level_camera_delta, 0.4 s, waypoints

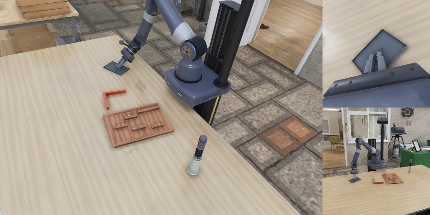R -214 860 1313, -61 74 -29, -43 0 90, 10. Base. Camera 1641, 6 68 73, 100 -8 0

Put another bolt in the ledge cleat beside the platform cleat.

R500502500500500500500 B500500500
